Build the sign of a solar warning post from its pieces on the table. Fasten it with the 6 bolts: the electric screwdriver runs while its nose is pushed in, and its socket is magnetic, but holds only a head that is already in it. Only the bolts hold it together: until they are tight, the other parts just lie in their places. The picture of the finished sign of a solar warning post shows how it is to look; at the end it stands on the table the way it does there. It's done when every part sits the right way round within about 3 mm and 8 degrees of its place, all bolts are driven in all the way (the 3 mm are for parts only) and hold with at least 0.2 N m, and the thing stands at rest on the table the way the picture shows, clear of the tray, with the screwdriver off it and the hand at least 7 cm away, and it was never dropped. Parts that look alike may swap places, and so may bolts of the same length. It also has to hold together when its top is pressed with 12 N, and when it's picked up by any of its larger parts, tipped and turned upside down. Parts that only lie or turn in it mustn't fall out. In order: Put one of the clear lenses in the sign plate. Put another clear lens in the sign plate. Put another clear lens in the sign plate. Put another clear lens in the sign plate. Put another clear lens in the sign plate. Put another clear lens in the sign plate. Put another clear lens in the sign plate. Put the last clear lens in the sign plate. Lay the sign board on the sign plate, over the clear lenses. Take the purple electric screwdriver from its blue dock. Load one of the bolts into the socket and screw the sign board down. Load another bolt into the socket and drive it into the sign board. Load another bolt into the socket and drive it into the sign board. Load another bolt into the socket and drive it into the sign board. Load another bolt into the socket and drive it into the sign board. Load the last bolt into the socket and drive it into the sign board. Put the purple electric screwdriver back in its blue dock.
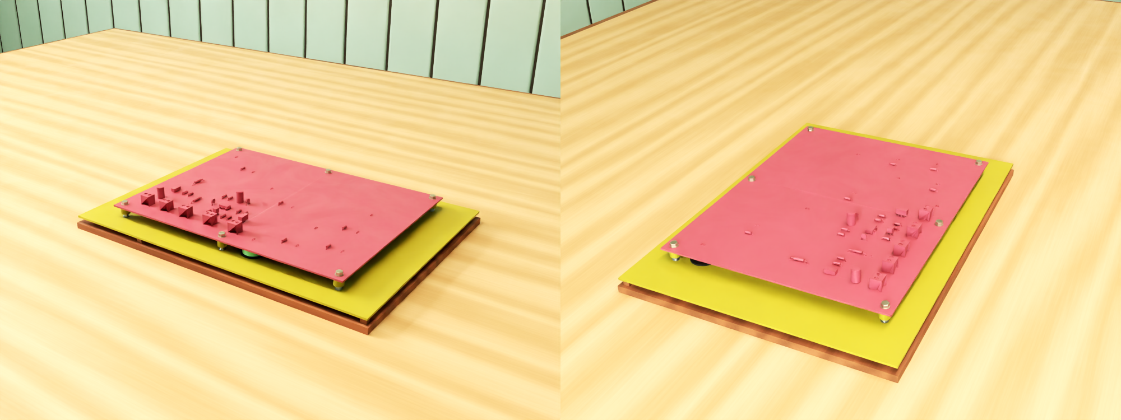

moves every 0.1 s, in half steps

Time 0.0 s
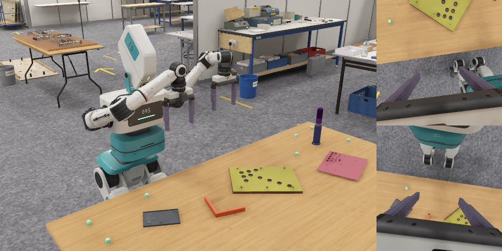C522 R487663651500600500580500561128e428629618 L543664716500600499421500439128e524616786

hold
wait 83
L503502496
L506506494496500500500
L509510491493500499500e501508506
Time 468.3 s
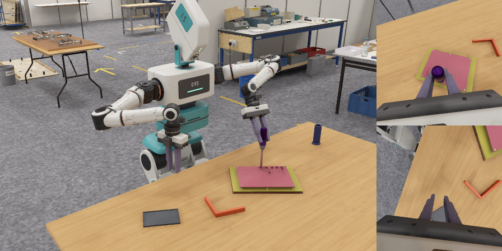C522 R481694601500600500581500441029e408638615 L587686653524581446409500459032e613615750

L500482500
L500478500
L500486500
L500494500
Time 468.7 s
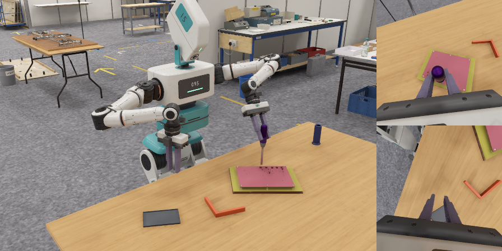C522 R481694601501600500581500441029e408638615 L587683653524581446409500459032e612614751

hold
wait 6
L500498500
L500484500
L503466501
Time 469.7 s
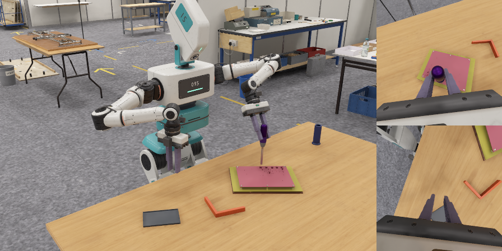C522 R481694601500600500581500441029e408638615 L587682653524581446409500459032e612613751

L528464501500492500500
L559474500502480499500e498486508
L583490498500472500500
L595506499500468500500
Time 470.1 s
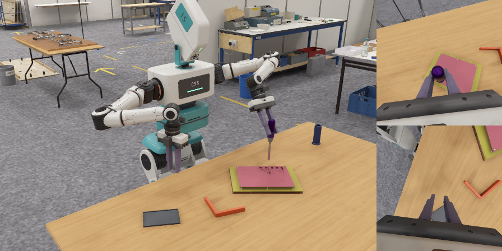C522 R481694601501600500581500441029e408638615 L599676653531581450415500448032e612611753

L598514500500468500500
L593514500499472498500
L562520501498480496500
R500500500 L525530500
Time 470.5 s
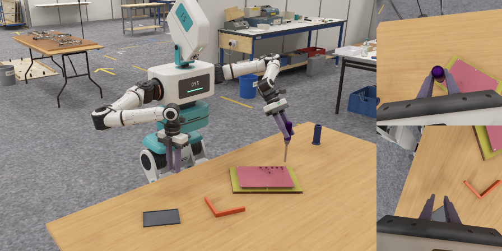C522 R481694601501600500581500441029e408638615 L618681653540581458427500431032e613614753

L504522500e499502494
L498508501500500500500
hold
hold
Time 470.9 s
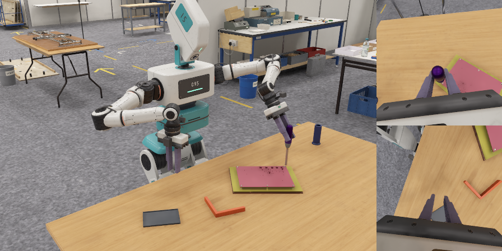C522 R481694601501600500581500441029e408638615 L618684653541581458428501431032e613615752

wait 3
L500498500
hold
L497500499
L494504501
L494506501
L496506502
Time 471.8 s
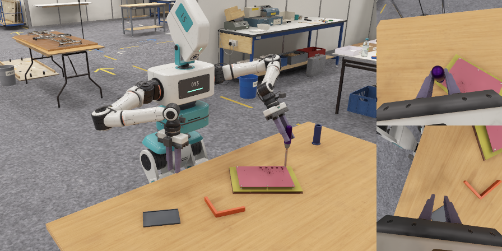C522 R481694601501600500581500441029e408638615 L618685653541581458428501431032e613615752

L498506501
L498506501
L498506501
L497508499
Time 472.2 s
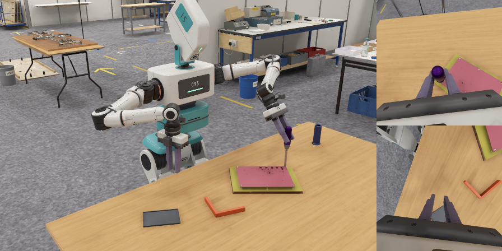C522 R481694601501600500581500441029e408638615 L617686653541581458428501431032e613615752

L498512501
L500514500
L500514500
L501514502
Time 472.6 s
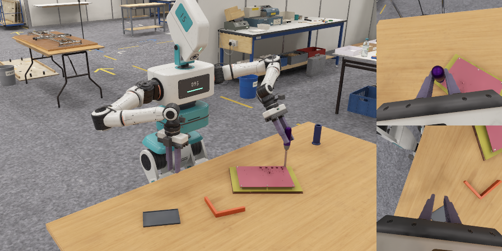C522 R481694601501600500581500441029e408638615 L617686653541580457428500431032e613616751

hold
hold
hold
L502512499
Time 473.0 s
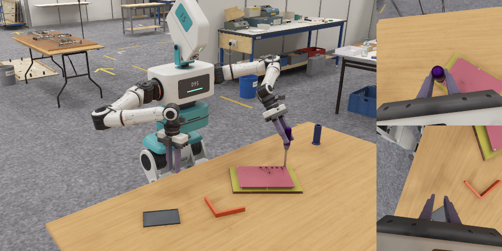C522 R481694601501600500581500441029e408639615 L617687653541581458428500431032e613616751

hold
hold
hold
hold
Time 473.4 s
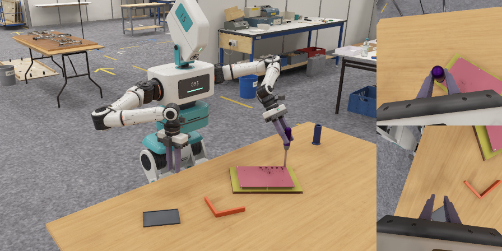C522 R481694601501600500581500441029e408638615 L617687653542581458428501430032e613616751

hold
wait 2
L500508500
L500502500
L500496500
